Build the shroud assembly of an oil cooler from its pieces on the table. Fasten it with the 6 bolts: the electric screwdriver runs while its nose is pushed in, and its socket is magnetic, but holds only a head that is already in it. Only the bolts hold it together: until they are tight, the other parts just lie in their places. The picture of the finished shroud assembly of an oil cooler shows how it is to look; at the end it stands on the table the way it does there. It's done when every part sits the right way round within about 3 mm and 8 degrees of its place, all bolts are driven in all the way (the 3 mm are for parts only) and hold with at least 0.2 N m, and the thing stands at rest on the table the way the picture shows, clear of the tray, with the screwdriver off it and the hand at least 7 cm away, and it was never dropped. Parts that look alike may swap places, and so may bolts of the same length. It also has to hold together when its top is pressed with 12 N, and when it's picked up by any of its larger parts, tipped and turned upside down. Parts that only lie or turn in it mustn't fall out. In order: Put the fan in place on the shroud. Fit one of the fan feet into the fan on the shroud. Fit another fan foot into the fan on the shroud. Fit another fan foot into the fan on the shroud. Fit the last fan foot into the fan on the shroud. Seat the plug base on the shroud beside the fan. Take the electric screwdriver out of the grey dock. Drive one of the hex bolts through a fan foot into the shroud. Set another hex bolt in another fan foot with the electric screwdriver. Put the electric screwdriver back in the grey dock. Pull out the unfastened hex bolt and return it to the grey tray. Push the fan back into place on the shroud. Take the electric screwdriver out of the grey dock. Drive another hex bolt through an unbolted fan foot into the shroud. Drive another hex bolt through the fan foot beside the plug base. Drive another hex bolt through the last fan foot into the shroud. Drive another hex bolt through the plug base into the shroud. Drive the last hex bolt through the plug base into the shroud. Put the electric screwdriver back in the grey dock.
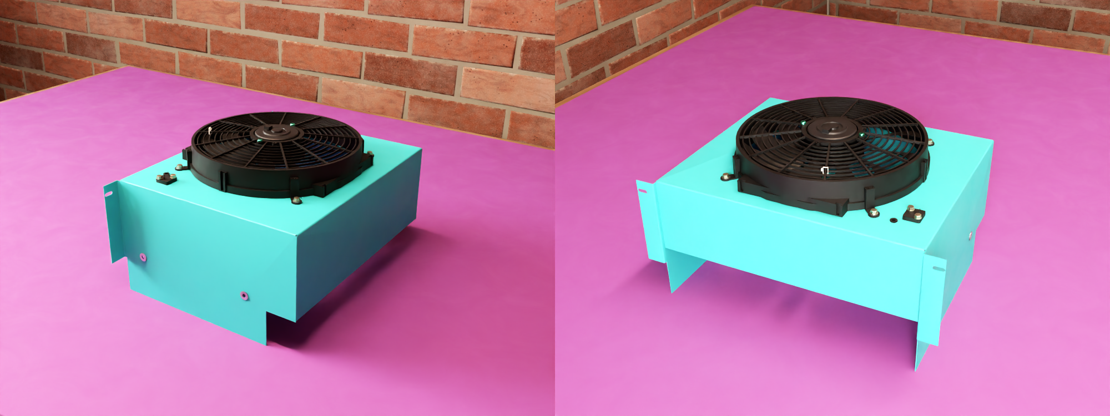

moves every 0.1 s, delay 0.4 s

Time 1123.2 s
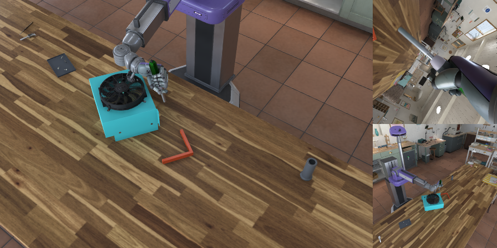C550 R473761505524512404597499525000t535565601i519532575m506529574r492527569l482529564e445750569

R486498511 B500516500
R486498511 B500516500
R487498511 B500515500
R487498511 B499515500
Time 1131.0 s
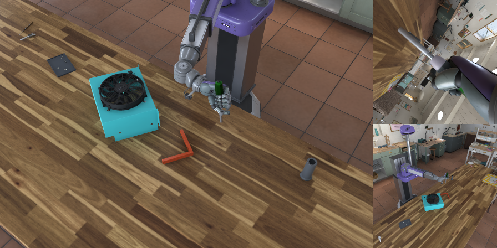C550 R535764479520512403598505521000t535565602i519532575m506529574r492527569l482529564e504750546

R548499481500501501500
R549500481500501501500
R550500482499501502500
R549501482
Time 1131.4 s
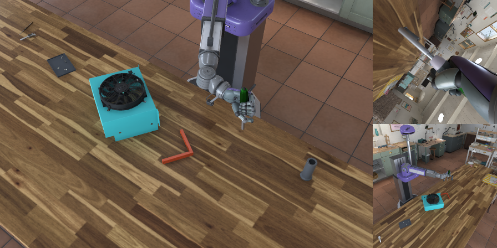C550 R556764470519512403598507520000t535565602i519532575m506529574r492527569l482529564e522750538

R548501481500501501500
R549502480500502501500
R550502480500502502500
R550503481499502502500
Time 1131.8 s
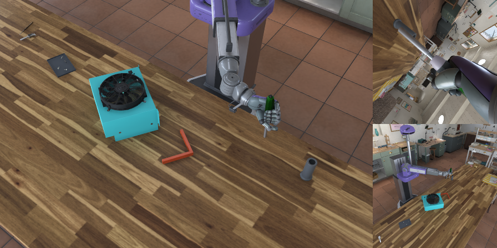C550 R576765461517511402598510518000t535565602i519532575m506529574r492527569l482529564e540751530

R549504481499503502500
R548506482500503502500
R544507484500503502500
R534509488499504503500
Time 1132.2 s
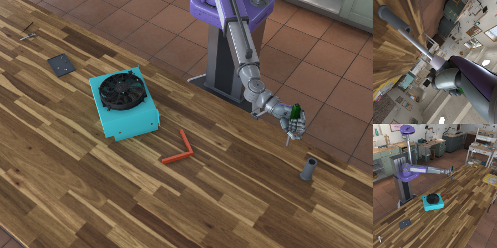C550 R597767452514511402598512515000t535565602i519532575m506529574r492527569l482529564e559752522

R522508492500504502500t498502499
R509504497500502501500
R503500500
hold
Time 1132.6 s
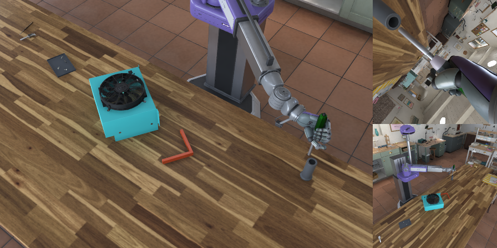C550 R614771444508510401598516510000t535565602i519532575m506529574r492527569l482529564e577755516

hold
R499498501t499502499
hold
hold
hold
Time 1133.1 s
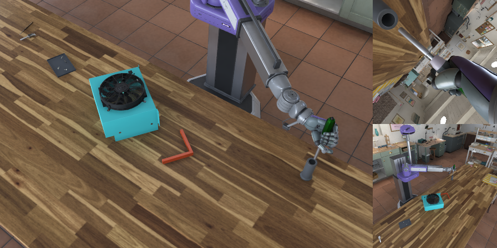C550 R617772443506510401598516508000t535565602i518532575m506529574r492527569l482529564e580756515

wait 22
Rt499501499
hold
hold
hold
hold
hold
hold
Rt499502500
hold
hold
hold
hold
hold
hold
hold
hold
hold
Rt499502498
hold
hold
hold
hold
hold
hold
R499501501t499501500
R498507501501500500500
R498514501
R498518502501500501500
R499520502
R499525501
R500530501
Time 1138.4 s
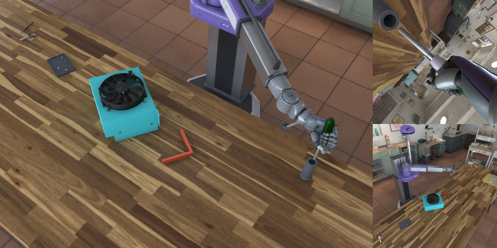C550 R616774443506510401598517508000t536565602i519532575m506529574r492527569l482529564e579759515

R499533501
R499532501501500500500
R499523501
R500516502
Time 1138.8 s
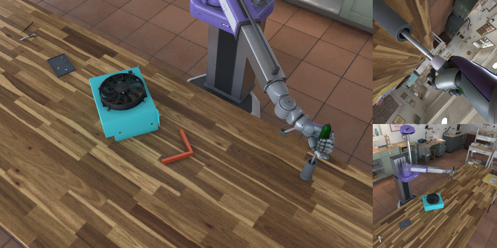C550 R616785443506511401598517508000t536565602i519532575m506529574r492527569l482529564e579768515

R500510502
R500508501t498502499
R500506501
R500505501
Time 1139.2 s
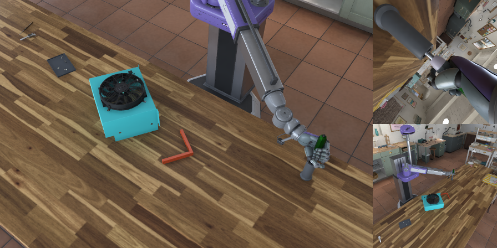C550 R616797443506511401598517508000t536565602i519532575m506529574r492527569l482529564e579778514

hold
R499500501
hold
hold
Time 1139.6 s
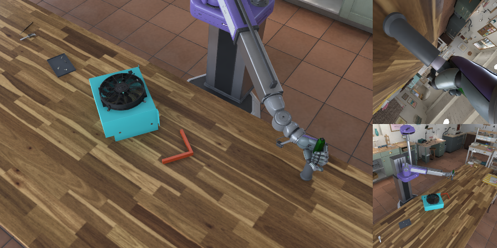C550 R616801443506511401598517508000t535565602i518532575m506529574r492527569l482529564e580781514

R500498501
Rt499500500l501500500
Rt499495505i501501509m500501504r499499500
Rt497483512i502513532m500509522r499501513l500500504
Rt493455521i504546546m499531542r497520540l498507520
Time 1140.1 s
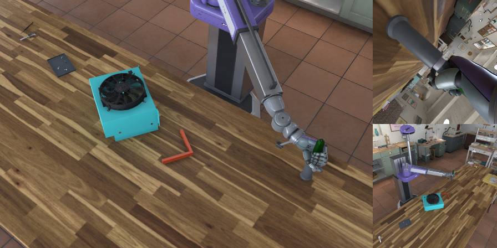C550 R616802443506511401598517508000t535565602i518532575m506529574r492527569l482529564e579781514

Rt485445517i504562537m498557543r495551550l492533537
Rt486451508i501553514m499565525r497569535l491559531
Rt487466499i499532498r499557511l494560512
Rt492481497r500528499l498540496
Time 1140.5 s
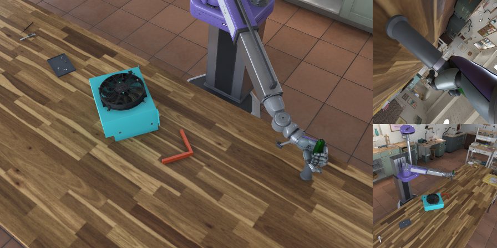C550 R616801443506511401598517508000t535554611i520535595m506533588r492527578l481529569e580781514

Rt495490498i499507498m500508499r500512497l501516495
Rr500506498l500506497
Rr500505499l500504498
R499497505
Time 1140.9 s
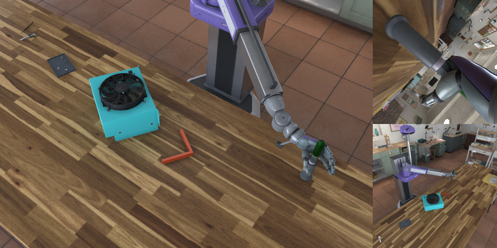C550 R616801443506511401598517508088t518497623i521599620m504600623r488597622l472589604e580781514

R499494509
R499494516
R498496522
R498497531r500501500
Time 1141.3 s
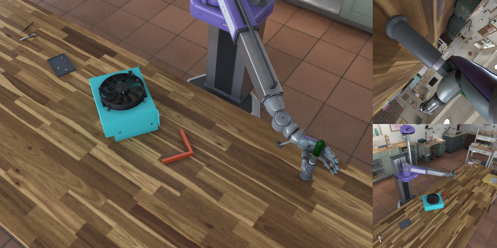C550 R616801443506511401598517508093t515490622i521603619m504605623r488606620l472600599e580781515

R497497538
R497497542
R497497541
R497498536
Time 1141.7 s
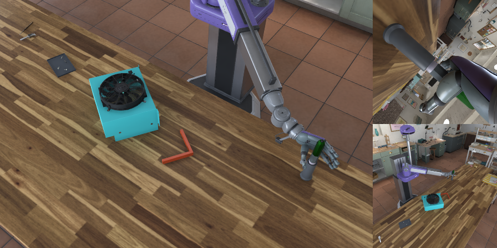C550 R616800451506511401598517508093t515490622i521603619m504605623r488606620l472601598e579779523

R498498528
R499498516
R499499506
hold
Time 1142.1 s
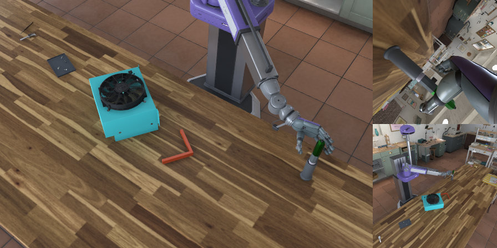C550 R615799468506511401598517508093t515490622i521603619m504605623r488606619l472601598e577778540

R499499500
hold
hold
hold
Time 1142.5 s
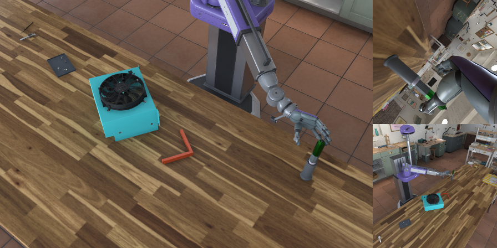C550 R614799473506511401598517508093t515490622i521603619m504605623r488606619l472601598e577778543

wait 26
Rm500499500r500501500
Ri499500500m500488501r500494502l500499500
Ri497500500m500465496r500469503l501486506
Ri495500500m501443478r501441488l503462505
Rm502450469r503438464l508440486
Rm502471473r504458458l508448469
Rm501488484r502484472l506472472
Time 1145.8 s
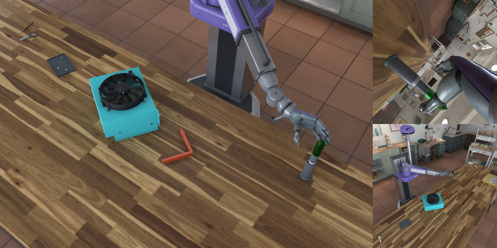C550 R614799473506511401598517508093t515490622i520603619m504597623r488603621l472600599e577778543

Rm500495492r501497491
Rm500497495r500499497l501499494
Rr500499497l501499495
Rl501499496
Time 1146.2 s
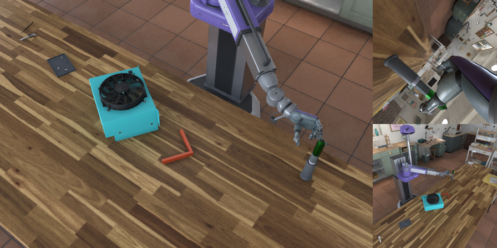C550 R614799473506511401598517508067t515490622i516603619m506540593r491533586l479536583e577778543

hold
Rr500500499l501500499
hold
Rl501500500
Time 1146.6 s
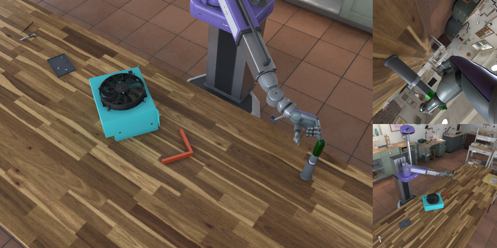C550 R614799473506511401598517508065t515490622i516603619m506537587r491531580l481533572e577778543

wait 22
R497498502500501499500t501502500i500498501
R486497504501503497500t501506500i500495502
R474496507502506495500t500509500i499492502
R461495511503509493500t500510500i500491502
R454495513504512492500t500509499i500491500
R450494514505514492500t500510493i500491495
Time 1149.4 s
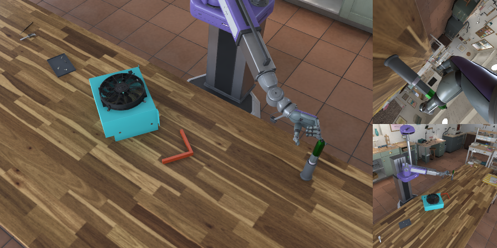C550 R612799474505512401599515506061t515493622i516601619m506536587r491531579l481532571e576777545

R450493514505515492500t500511487i500491490
R449493514506516493500t500509487i500491486
R449493514507517495500t501509491i501490489
R449493515507518496500t501509494i501490494
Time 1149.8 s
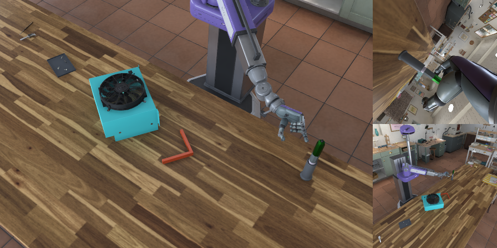C550 R594797479491518402600505492042t515505620i515589620m506536587r491531579l481532571e565776553

R449492515507518496500t501510496i501490498
R449492514507519496500t501510497i501491499
R449491513506520496500t501510499
R450492513506520496500t501503499i501495499
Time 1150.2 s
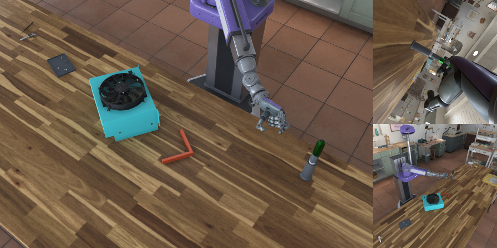C550 R572795485471528409595498469023t516518607i516576606m506536587r491531579l481532571e556771562

R451492513506519496500i501495499
R449492513506519496500t500499500
R449492514505520497500t500502500i500498500
R448492515505520496500t500504500
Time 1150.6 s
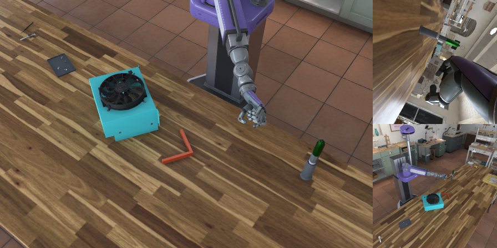C550 R551793491450539422583496445008t518529604i518568605m506536587r491531579l481532571e549765569

R449492515504520496500t500503499i500496499m500500499r500500498l501500499
R448493515504519495500t500506497i501492496m501498496r500499496l502499496
R448493514504518494500t501508497i502491495r500499496
R449492515504518493500t500499501i500504501m500501502r500500501l500501502
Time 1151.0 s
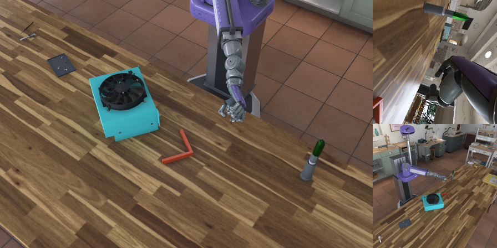C550 R529791498434548441565496424005t518530604i518564605m506536587r491531579l481532571e542759572

R450492517505517492500i499507503m499501503l500501502
R449492518504516491500l500501502
R448493518503515491500m500501501l500500502
R449493519503514491500
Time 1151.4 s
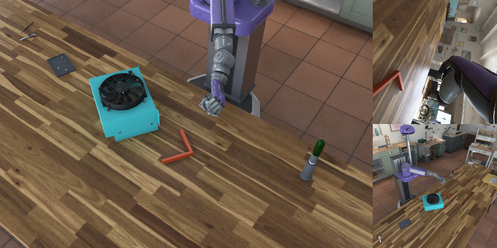C550 R507789505427557463543496410000t518536602i520557601m507535584r491531576l482531568e532754573

R450493519502513491500l500500501
R449492520501513491500
R450493521500512491500
R449493523500512491500
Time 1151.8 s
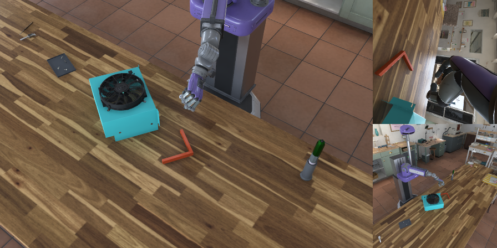C550 R487787513430569481523497403004t518532604i518564604m506536587r491531578l482532570e518748574

R449493524499511491500
R450494525499511491500
R451494525499511490500
R449495525500511490500
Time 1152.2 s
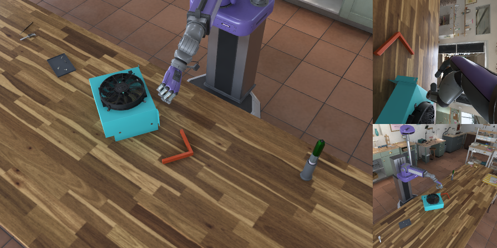C550 R466784522438578493505495400004t518532604i518564604m506537587r491531578l482532570e502743577

R450496525500511490500
R449497525499511490500
R450498526499510489500
R451500526499510489500
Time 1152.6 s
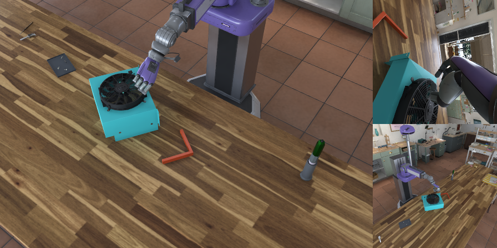C550 R445783533450586501489494401004t518532604i518564604m506537587r491531578l482532570e484739582

R450501526498510488500
R451504525497510487500
R452508526496510485500
R458511523496510484500
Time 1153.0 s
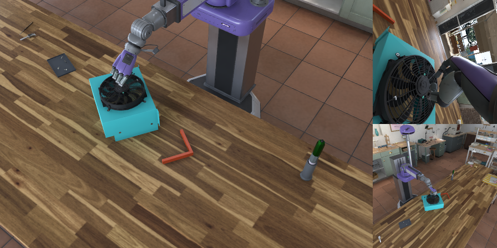C550 R425783544465594506473496404004t518532604i518564604m506537587r491531578l482532570e464736587

R465512519495509485500
R476512513495507487500
R486510508496505491500
R495505504498503495500
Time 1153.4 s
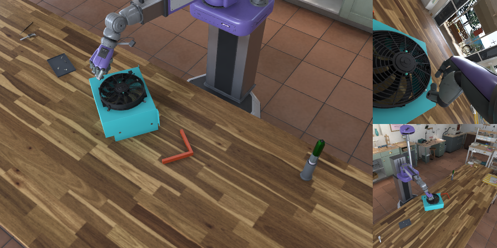C550 R406786554487599504459498409004t518532604i518564604m506537587r491531578l482532570e441736594

R499501502
hold
hold
hold
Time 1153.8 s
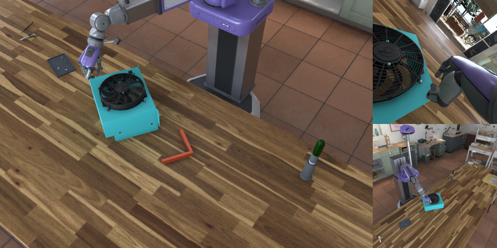C550 R400791557501600499452500412004t518532604i518564604m506537587r491531578l482532570e430740598

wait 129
R501501500500501500500
R504505499499505499500
R507509497498508497500
R508511497497510496500
R507512497498508497500
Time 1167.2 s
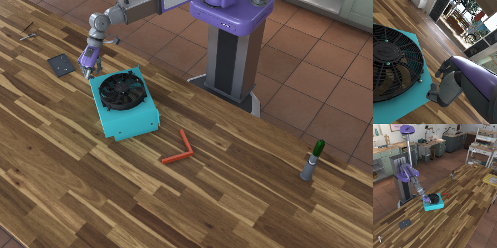C550 R400791557501600499452500412004t518532604i518564604m506537587r491531578l482532570e430740598

R507512497499505499500
R505511497
R503509499
R501507500
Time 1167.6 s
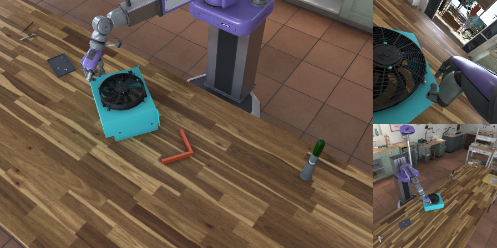C550 R402795556505600496442500418004t518532604i518564604m506537587r491531578l482532570e434744597

R501506500
R501505500
hold
hold
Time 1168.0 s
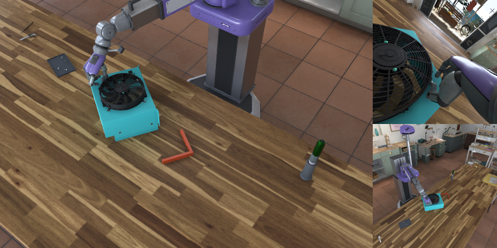C550 R404799555506600495440500420004t518532604i518564604m506537587r491531578l482532570e436748596

hold
hold
hold
hold
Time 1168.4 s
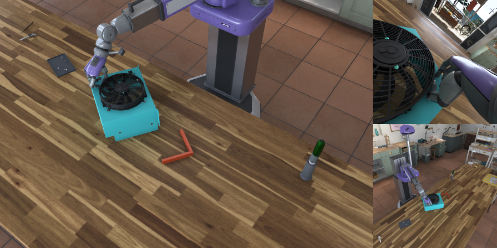C550 R404801555506600495440500420004t518532604i518564604m506537587r491531578l482532570e436749596

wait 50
R501500500
R501501500
hold
R500501501
hold
hold
Ri499500501
hold
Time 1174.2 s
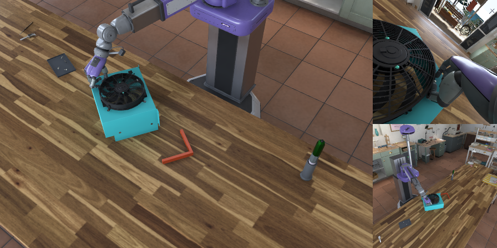C550 R404802554506600495440500420004t518532604i518564604m506537587r491531578l482532570e436749596

hold
Ri499501502
hold
hold
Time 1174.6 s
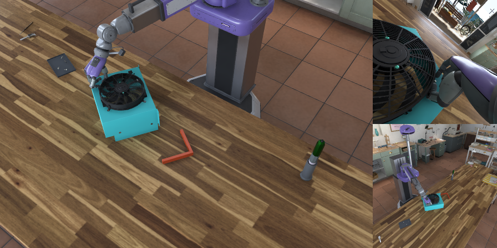C550 R404802554505600495440499420004t518532604i518564604m506537587r491531578l482532570e436749596

hold
hold
hold
hold
